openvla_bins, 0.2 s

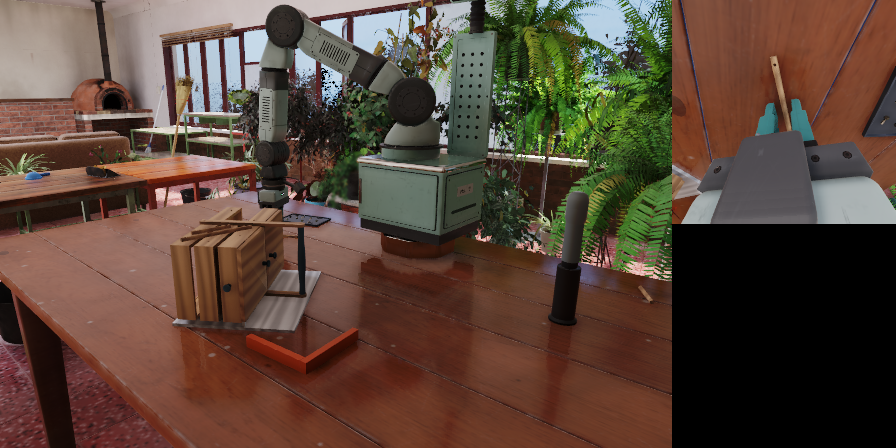R -175 17 1389, 1 96 27, 32 -25 91, 22. Camera 1165, -1 -96 -27

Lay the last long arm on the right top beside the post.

127 130 129 128 128 128 61
